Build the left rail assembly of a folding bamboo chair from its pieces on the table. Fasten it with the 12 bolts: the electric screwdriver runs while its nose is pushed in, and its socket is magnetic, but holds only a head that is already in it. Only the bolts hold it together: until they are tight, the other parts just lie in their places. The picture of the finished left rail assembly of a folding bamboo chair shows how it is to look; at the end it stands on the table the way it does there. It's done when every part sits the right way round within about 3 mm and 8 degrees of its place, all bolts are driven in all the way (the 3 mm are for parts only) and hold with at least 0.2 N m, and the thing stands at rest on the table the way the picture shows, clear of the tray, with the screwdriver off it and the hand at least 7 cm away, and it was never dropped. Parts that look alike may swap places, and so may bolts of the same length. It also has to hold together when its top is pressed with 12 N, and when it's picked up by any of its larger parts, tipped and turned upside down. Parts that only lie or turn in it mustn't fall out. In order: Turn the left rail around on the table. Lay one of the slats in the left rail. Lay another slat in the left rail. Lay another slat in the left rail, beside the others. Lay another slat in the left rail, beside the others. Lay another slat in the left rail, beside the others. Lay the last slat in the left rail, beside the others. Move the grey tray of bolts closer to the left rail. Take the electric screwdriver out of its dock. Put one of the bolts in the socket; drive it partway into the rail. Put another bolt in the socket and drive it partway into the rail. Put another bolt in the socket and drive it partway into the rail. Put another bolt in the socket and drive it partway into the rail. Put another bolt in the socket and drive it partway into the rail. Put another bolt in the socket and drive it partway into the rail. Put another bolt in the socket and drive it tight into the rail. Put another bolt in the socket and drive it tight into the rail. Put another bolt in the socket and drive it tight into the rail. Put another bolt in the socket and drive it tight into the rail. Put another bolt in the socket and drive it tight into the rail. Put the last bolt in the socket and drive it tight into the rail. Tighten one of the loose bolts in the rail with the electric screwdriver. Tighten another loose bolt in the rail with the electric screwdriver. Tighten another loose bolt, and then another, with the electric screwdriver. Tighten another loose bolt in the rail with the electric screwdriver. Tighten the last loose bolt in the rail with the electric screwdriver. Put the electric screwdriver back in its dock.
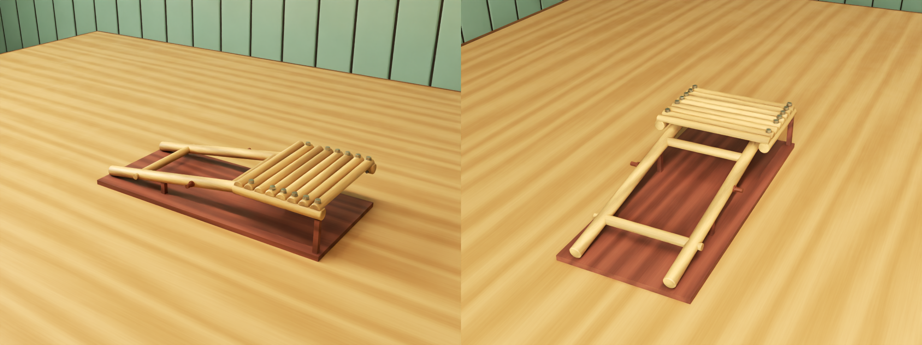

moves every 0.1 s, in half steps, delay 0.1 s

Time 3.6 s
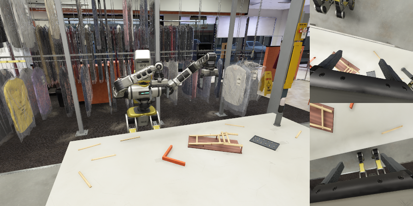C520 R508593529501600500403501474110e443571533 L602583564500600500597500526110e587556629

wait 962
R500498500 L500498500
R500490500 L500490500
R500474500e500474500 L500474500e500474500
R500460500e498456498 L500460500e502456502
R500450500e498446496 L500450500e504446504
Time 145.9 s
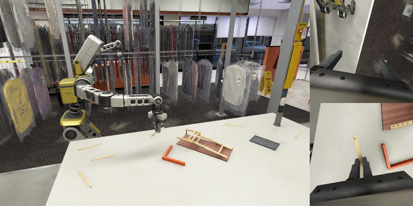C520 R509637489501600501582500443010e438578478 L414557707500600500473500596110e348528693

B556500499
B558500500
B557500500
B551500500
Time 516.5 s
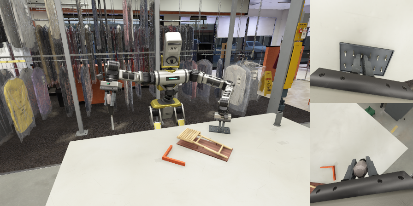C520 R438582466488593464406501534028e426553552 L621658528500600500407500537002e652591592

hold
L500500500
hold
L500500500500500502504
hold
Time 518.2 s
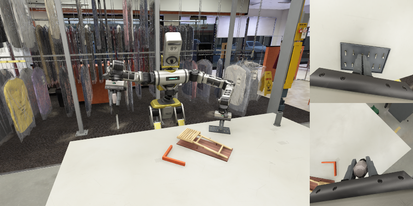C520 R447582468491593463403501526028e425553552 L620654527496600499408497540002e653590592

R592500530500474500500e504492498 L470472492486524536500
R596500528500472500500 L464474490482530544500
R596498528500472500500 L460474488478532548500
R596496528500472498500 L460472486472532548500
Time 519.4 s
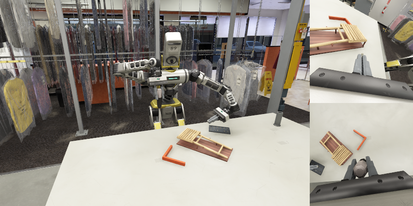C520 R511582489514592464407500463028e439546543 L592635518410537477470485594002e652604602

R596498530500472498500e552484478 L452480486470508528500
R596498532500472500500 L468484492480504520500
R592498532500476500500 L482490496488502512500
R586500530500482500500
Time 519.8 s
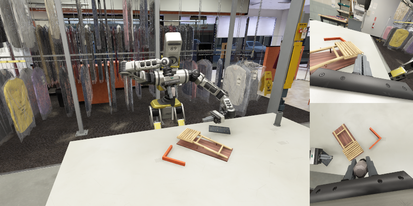C520 R532582496522592468417501445028e451543537 L583631516404515476476499597002e646614600

R578500528500486500500e558486486
R572500526500490500500
R566498522
R562500520
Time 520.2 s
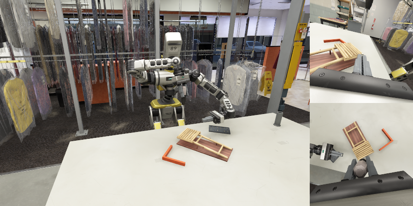C520 R551582503524593471422501437028e468540533 L582631515404514476476500597002e645614600

R560502518
R560502520e552490500
R560502522
R560502520
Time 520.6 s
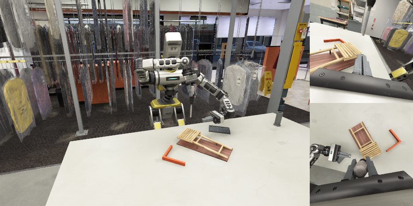C520 R565583507524593471422501437028e480538533 L582631515404514476476500597002e645614600

R558504518
R558502518
R556500518e552494510
R550500516
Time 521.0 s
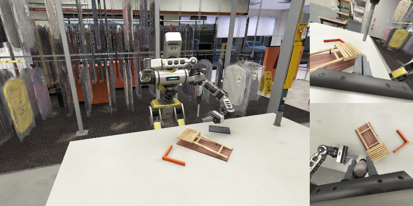C520 R576584511524593471422501437028e490538533 L582631515404514476476500597002e645614600

R538500512
R526500508
R514498504
R506496502
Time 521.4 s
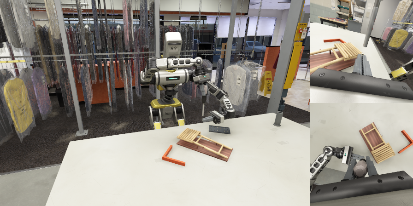C520 R584584513524593471422501437028e498538535 L582631515404514476476500597002e645614600

hold
hold
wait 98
R500504500
R498510500
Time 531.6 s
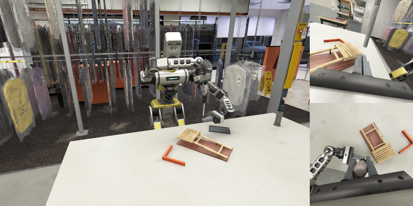C520 R584584513524593471422501437028e499538535 L582631515404514476476500597002e645614600

R498518500
R498524500
R500522500
R500514500 L500498500
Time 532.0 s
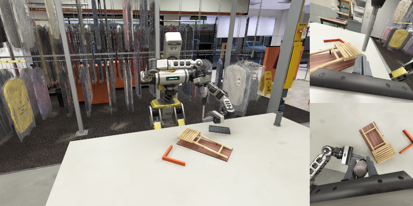C520 R584588513524593471422501437028e499540534 L582631515404514476476500597002e645614600

R500510502
R500508502
R500510500
R500512500
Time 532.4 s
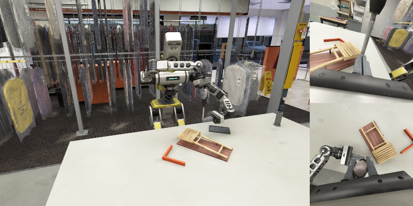C520 R584590513524592471422501437028e499541534 L582632516404514476476500597002e645614600

R500512500
R500512502
hold
hold
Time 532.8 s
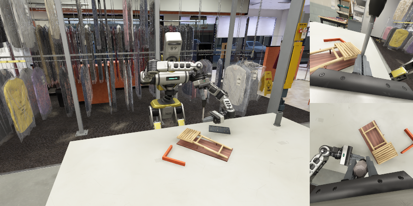C520 R584591513524592471422501437028e499541534 L582632516404515476476500597002e645614599

R500502500
R502496498
R502494500
R500494500
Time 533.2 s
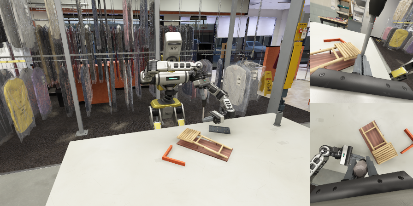C520 R584590513524593471422501437028e499541534 L582631515404514476476500597002e645614599

R500494502
R500496500500500498500e498492504
hold
hold
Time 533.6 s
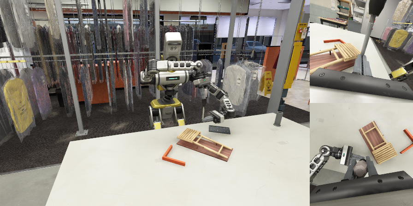C520 R584590513524593471422501437028e499540534 L582631515404513476476500597002e645614599

hold
hold
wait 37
L498504500500500500515
L498504500500500500512
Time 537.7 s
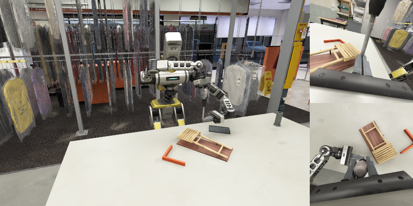C520 R584590513524593471422501437028e499540534 L582631515404513476476500597002e645614600

hold
L500498500
hold
L506498502
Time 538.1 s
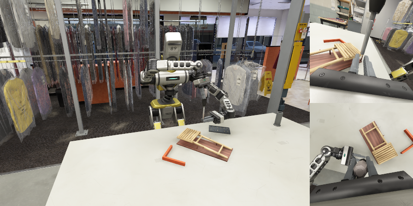C520 R584590513525592471422501437028e499540534 L582631515404513476476500597014e645614600

L512496504
L522496506504500496500
L532496508510498492495
R496500498 L534496510518496484500
